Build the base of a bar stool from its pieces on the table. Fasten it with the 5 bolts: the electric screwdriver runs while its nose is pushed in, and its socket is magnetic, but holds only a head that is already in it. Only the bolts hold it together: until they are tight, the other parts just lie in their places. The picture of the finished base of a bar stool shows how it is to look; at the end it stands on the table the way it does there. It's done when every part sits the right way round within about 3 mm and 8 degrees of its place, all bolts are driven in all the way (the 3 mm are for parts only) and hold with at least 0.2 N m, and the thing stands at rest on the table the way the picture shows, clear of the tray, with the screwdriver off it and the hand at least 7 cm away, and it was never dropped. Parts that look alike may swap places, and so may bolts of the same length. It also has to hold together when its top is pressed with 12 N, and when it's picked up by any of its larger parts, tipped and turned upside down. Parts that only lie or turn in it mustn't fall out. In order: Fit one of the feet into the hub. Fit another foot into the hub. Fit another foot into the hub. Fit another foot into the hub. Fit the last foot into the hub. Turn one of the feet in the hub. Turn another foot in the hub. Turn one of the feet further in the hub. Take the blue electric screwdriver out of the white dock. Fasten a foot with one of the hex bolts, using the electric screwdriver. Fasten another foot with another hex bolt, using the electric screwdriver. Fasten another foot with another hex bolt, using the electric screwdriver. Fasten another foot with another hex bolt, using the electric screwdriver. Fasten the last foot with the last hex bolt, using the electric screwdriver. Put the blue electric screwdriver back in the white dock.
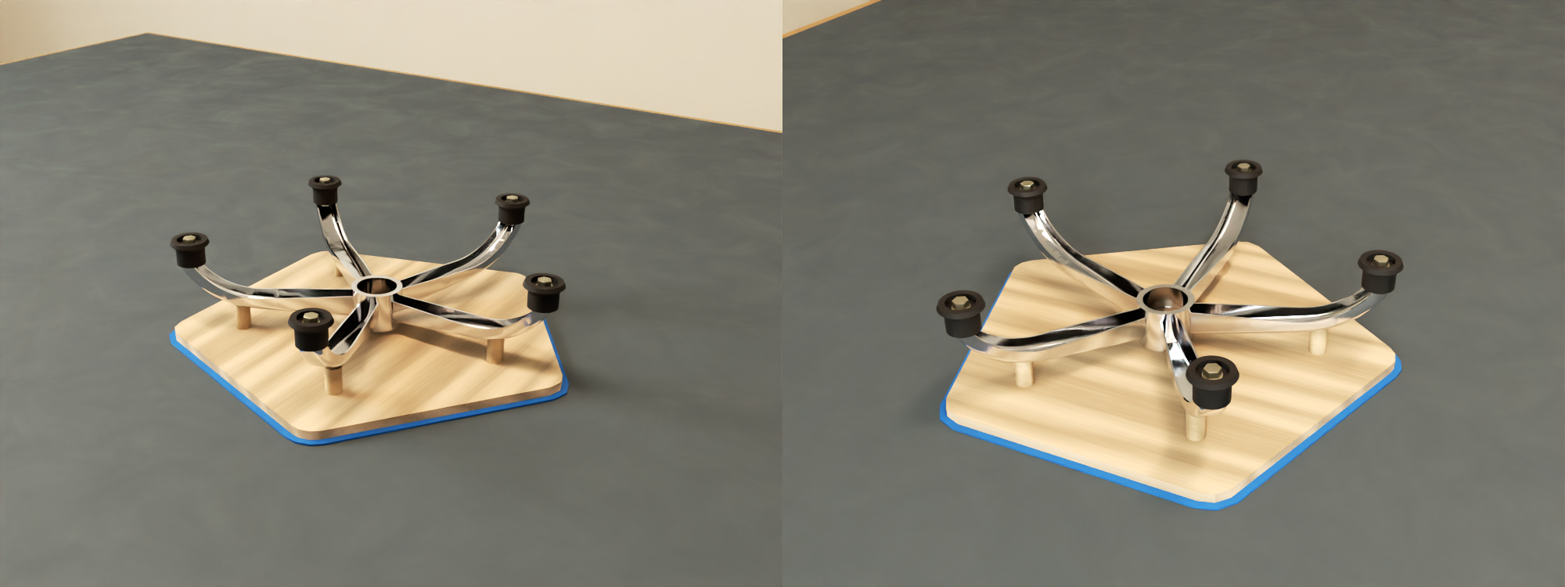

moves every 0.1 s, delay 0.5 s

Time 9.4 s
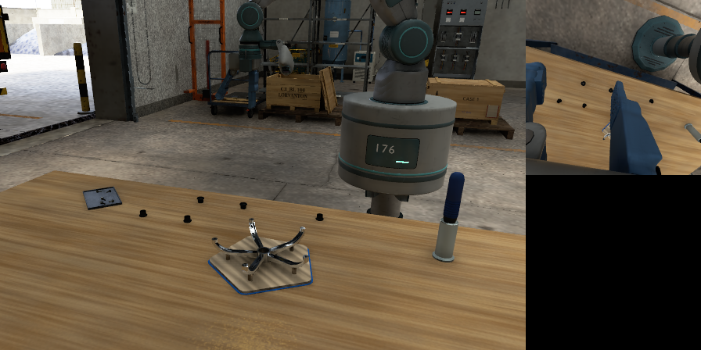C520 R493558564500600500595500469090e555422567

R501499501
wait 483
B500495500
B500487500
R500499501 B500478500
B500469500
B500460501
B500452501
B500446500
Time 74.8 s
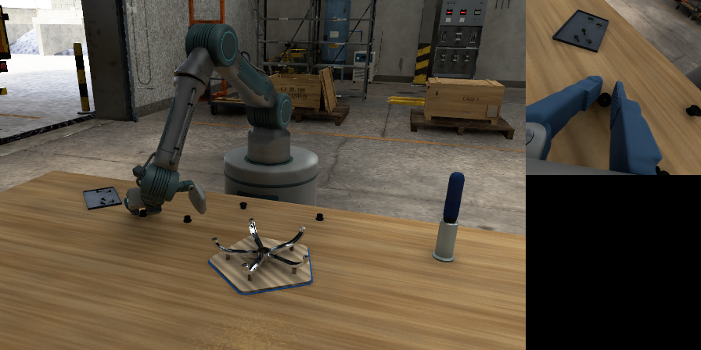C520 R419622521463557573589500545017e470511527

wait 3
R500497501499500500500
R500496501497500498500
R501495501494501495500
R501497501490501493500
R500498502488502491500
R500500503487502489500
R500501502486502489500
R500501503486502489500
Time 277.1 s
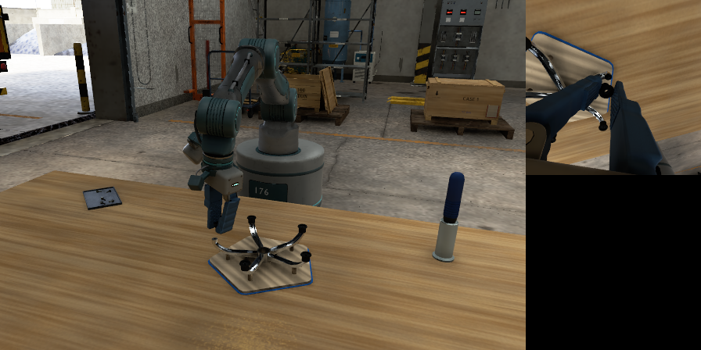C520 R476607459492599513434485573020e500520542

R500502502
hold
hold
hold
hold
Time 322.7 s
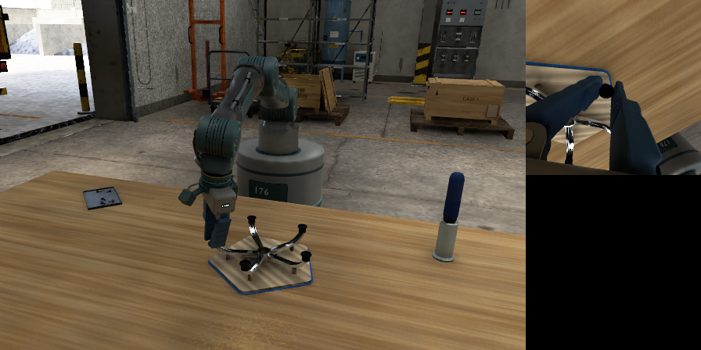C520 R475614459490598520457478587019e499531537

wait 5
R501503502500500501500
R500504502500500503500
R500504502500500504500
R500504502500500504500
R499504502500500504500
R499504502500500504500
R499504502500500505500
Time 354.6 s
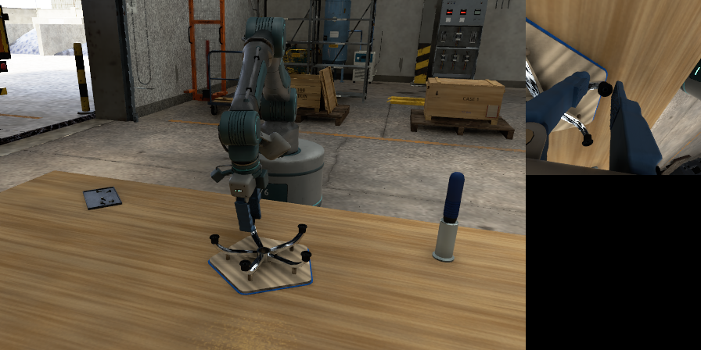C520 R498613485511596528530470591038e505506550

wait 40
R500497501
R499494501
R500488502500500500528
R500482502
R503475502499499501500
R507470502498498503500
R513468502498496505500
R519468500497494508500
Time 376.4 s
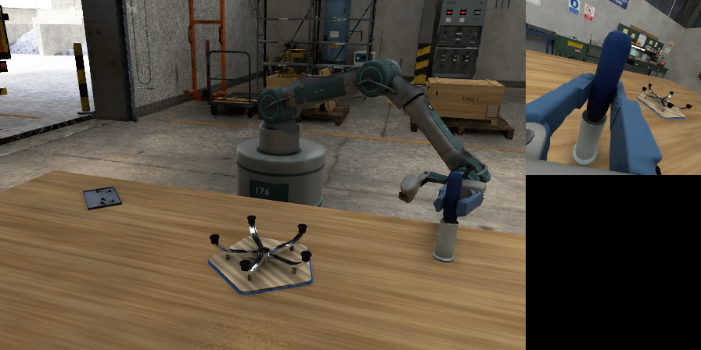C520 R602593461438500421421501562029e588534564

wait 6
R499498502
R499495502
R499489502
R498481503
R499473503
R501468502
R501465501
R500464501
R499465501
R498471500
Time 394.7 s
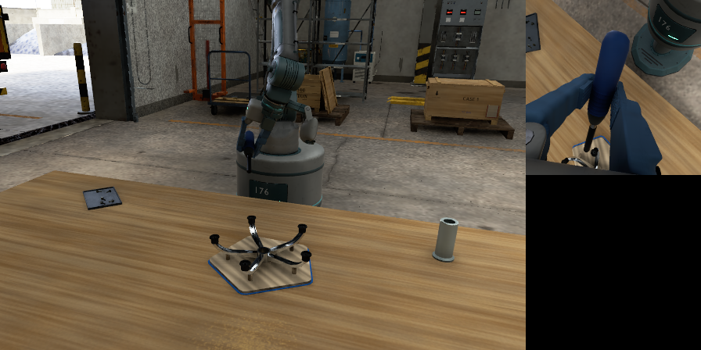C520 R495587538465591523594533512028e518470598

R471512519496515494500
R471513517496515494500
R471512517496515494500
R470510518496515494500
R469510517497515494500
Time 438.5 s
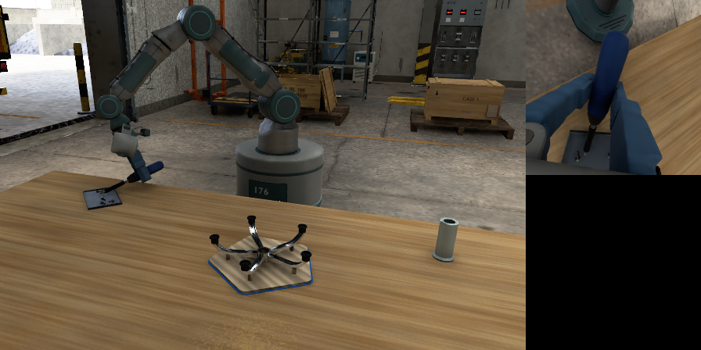C520 R408620568537593496547477415028e450498601

R499495500503500496500
R499495499502500496500
R499495499502500496500
R499495500502499497500
R500497500
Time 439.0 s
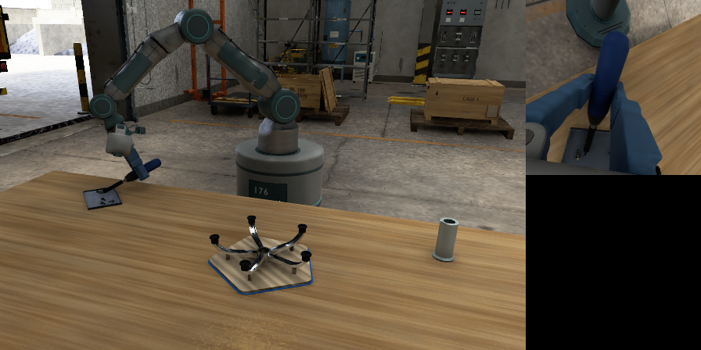C520 R407618568542591499546477414028e448500599

R501498500501500499500
hold
hold
hold
hold
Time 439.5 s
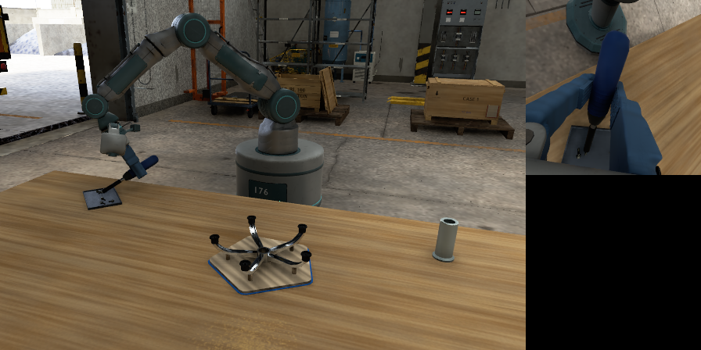C520 R406615567547588502545478413028e446503598

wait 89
R502497501
R502494500
R505490497500501499500
R510485491500502498500
R518483483500503496500
R527483476500505494500
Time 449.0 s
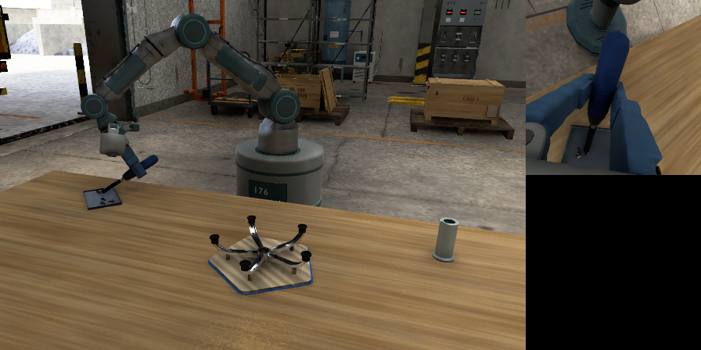C520 R406615567548588503545478413028e445503598

R533484470500506493500
R536484465500507492500
R537484462499508490500
R539484462499509490500
R539484462500509490500
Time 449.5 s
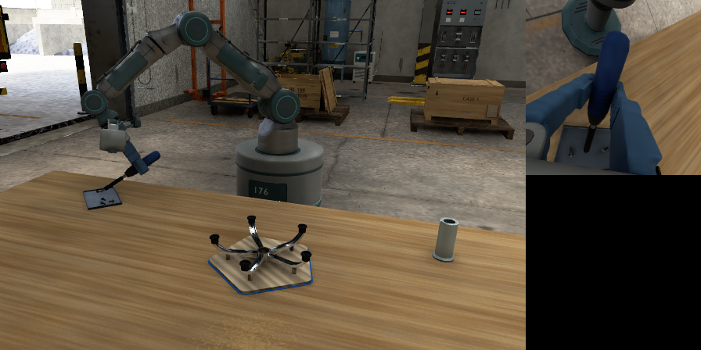C520 R410610563551586502542477412028e448501597

R538483461500508490500
R537484461499508490500
R538485461499509490500
R538484461499509490500
R537484460500509491500
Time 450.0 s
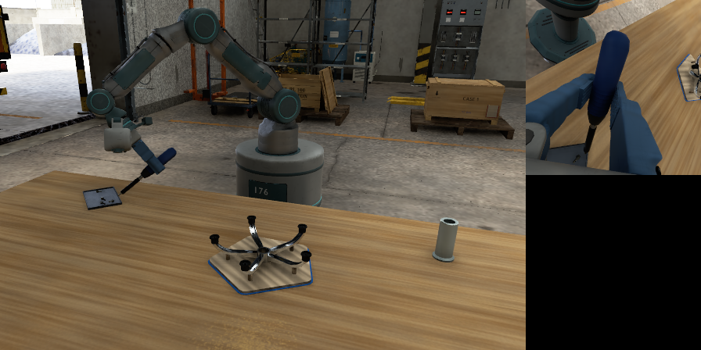C520 R431602542565576493523472407028e455499589

R535484459500509491500
R535484459499509490500
R534485460499509490500
R534486460499509490500
R534487460500509490500
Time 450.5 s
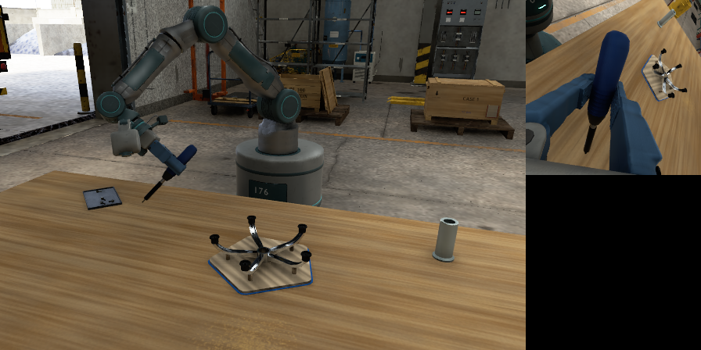C520 R451595520575563482504469405028e461498581

R534486462500509490500
R534485463499509491500
R533484463499509491500
R532485462500509490500
R531486463500509490500
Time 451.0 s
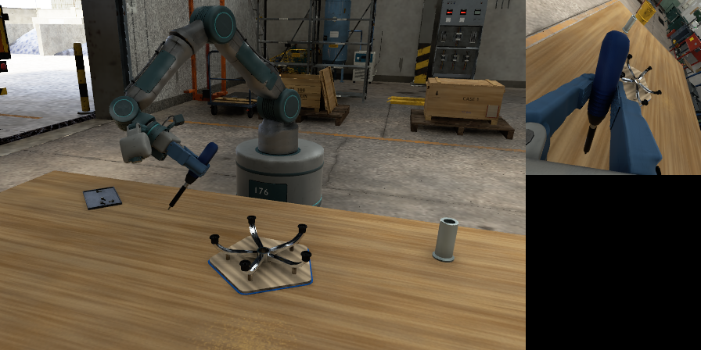C520 R467588500581551471485470406028e466499575

R531487464499509490500
R531488466499509491500
R531489466500509491500
R531489466500509490500
R531491466500509490500
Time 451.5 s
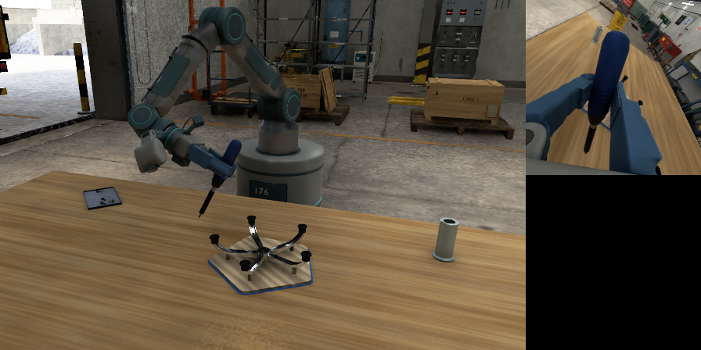C520 R485581479584536458466475410028e474500568

R531492466500509490500
R530492467500509491500
R529493468500509491500
R527492469500509490500
R525492470500509491500
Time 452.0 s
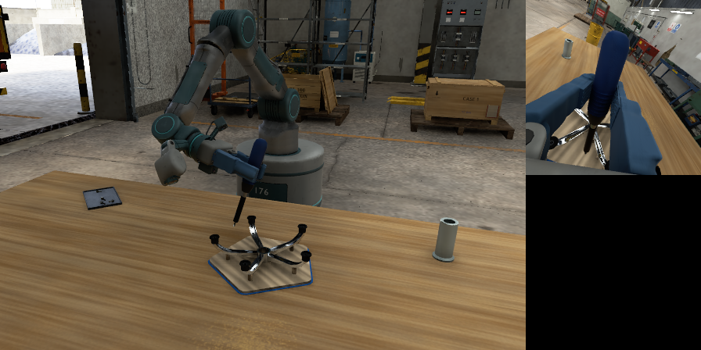C520 R502576460581521445448482416028e482502561

R522494473499508492500
R518498478499506493500
R513502485500505495500
R508502492
R503500498
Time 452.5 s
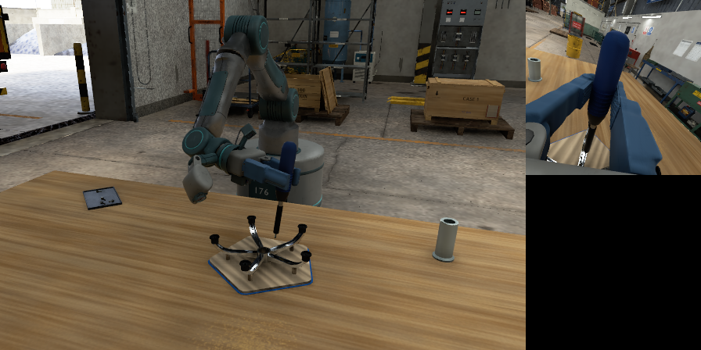C520 R518572442574507433434493425028e492506554

R500499500
hold
hold
hold
hold
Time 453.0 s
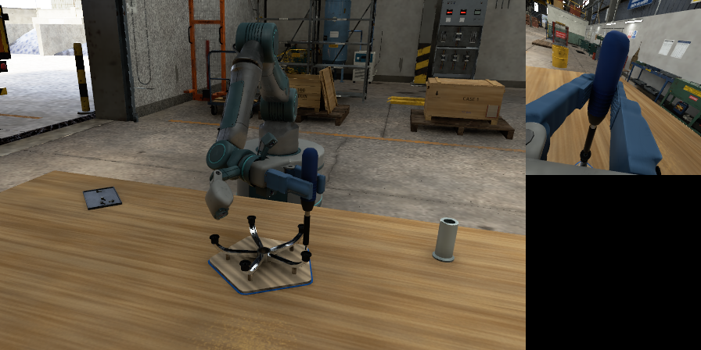C520 R527573431568499426426500432028e499510549

hold
hold
hold
hold
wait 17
R499499502
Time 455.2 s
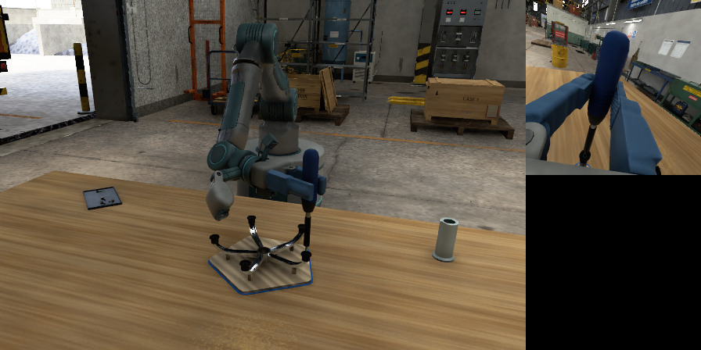C520 R527573431567499426426500433028e499510548

R498501503
R499501503
R499500503
R500500502
hold
R500498501
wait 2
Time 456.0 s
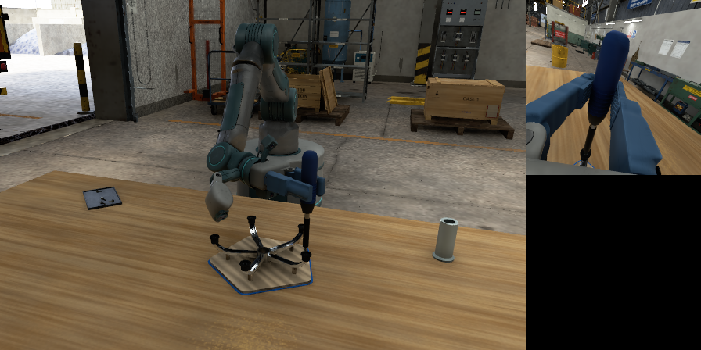C520 R527574431567499426426500433028e499510548

R500499501
R500502501
R500504501
R500504501
R500506501
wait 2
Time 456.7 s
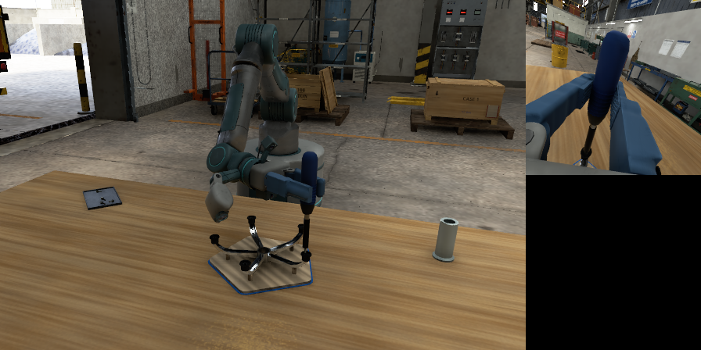C520 R526575431567499426426500433028e499511548

hold
R501504502
R500505503
hold
hold
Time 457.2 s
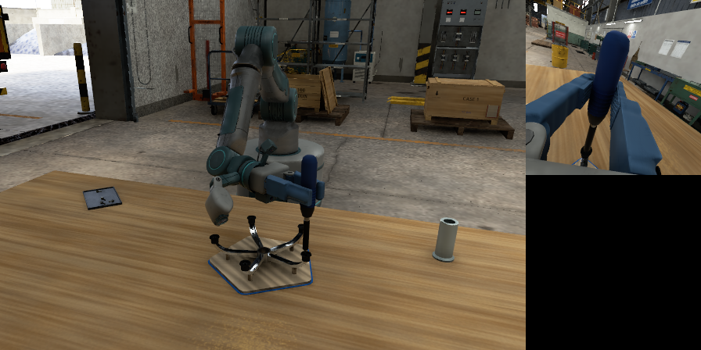C520 R526576431568499426426500432028e498512547

R500502502501500500500
R500501502
R500502502
hold
hold
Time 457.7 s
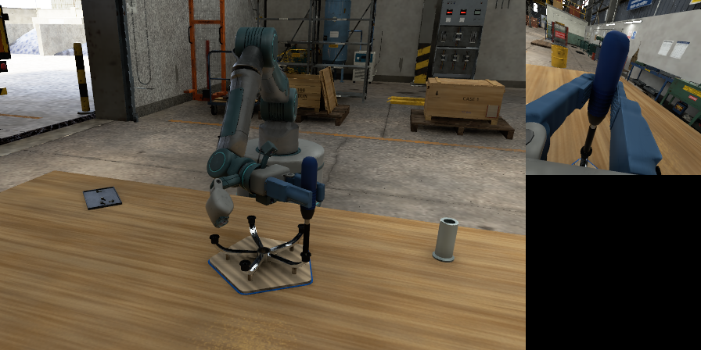C520 R527577431567498426426500433028e498513547

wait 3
R499499503
R498497503
R498493504
R498489504
R499489503
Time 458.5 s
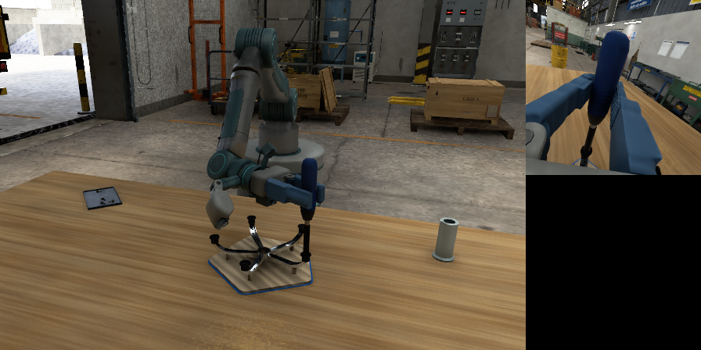C520 R527577431567498426426500433028e498513547

R500492501
R502497498
R502498498
hold
hold
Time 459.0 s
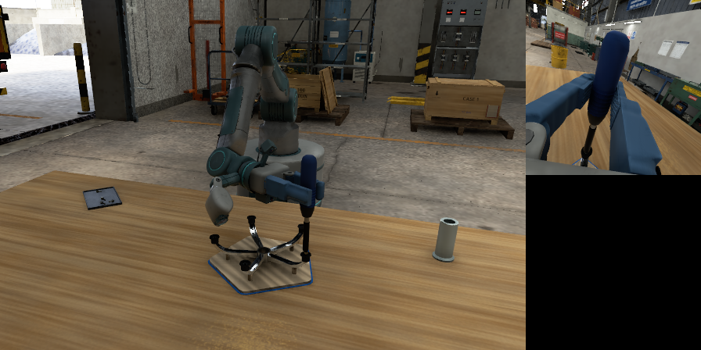C520 R526575432567499426426500433028e498511548

hold
hold
hold
hold
hold
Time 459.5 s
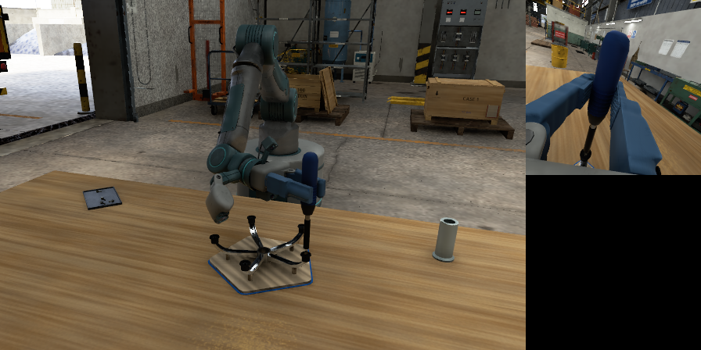C520 R527575431567499426426500433028e499511548

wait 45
R501497502
hold
R502498503
hold
hold
hold
hold
hold
R500499501
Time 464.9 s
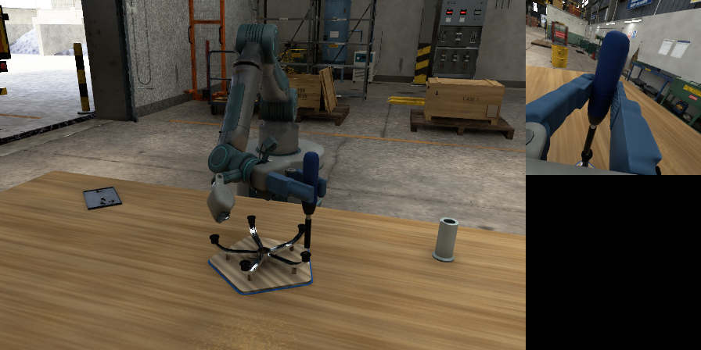C520 R527575432567499426426500433028e499511548

R500501501
R500504501
R500505501
R500504501
R500504502
R500505502
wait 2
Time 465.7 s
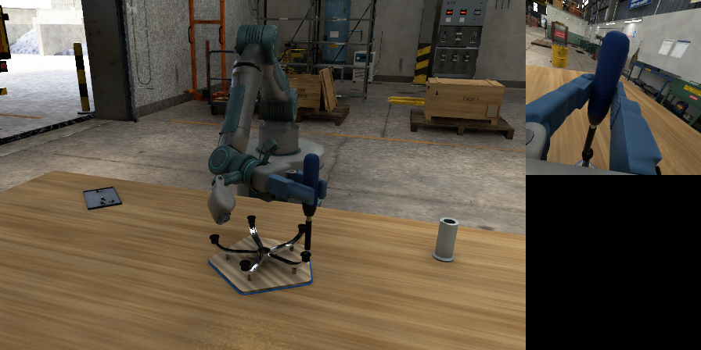C520 R527576432567499426426500433028e499512547

R499504501
R499505502
hold
hold
hold
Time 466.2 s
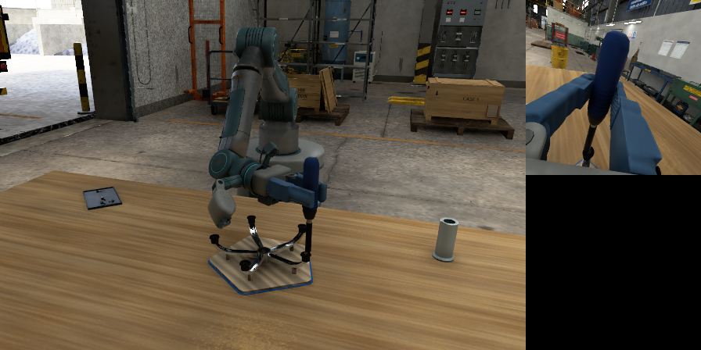C520 R528577432567498426426500433028e499513547

hold
hold
hold
hold
hold
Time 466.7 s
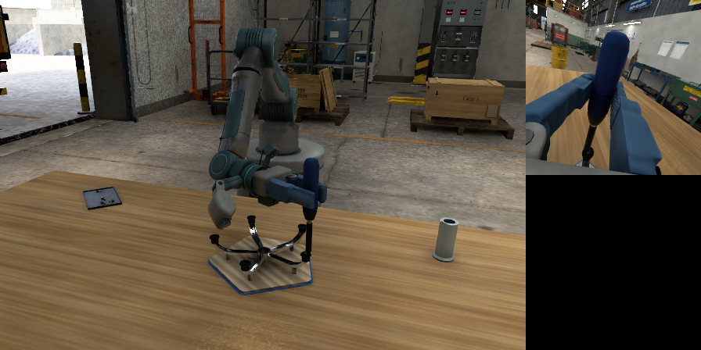C520 R528577431567497426426500433028e499513546

hold
R499502502
R499500502
R498496503
R498494503
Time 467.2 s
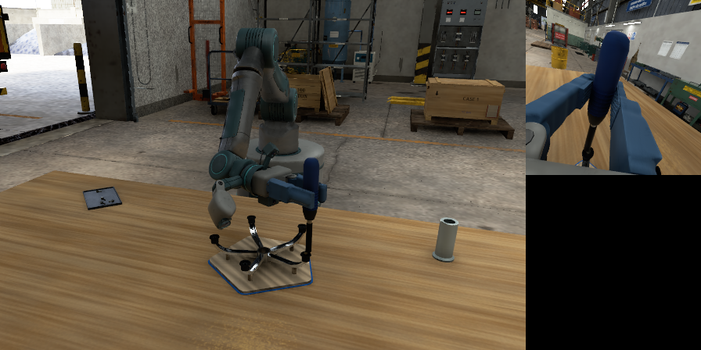C520 R528577431567497426426500433028e499513546

R498494501
R499493500
R499496499
R498497499
hold
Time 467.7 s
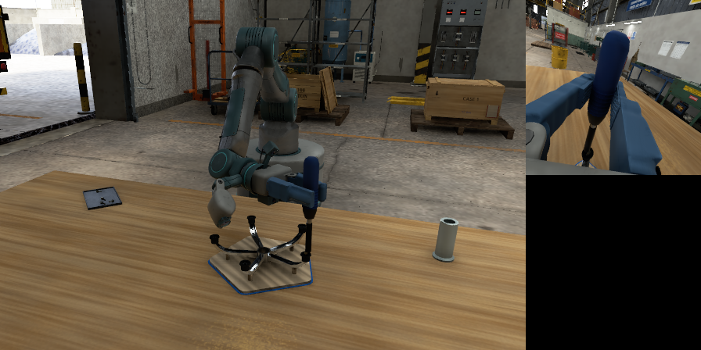C520 R527576431567498426426500433028e499512547

hold
hold
hold
hold
hold
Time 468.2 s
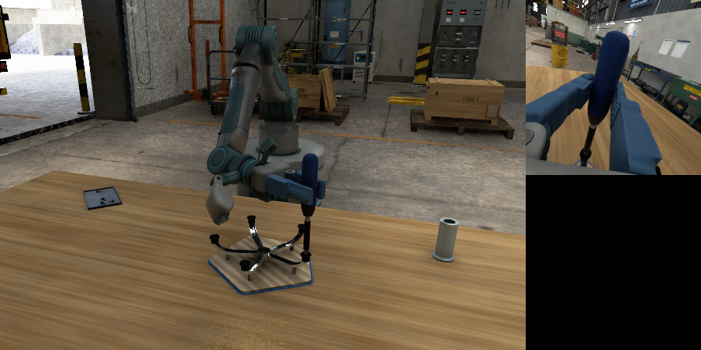C520 R527575431567499426426500433028e499512548

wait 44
R501498501
R502498502
R502498502
R502497503
R502498503
hold
hold
hold
R500497501
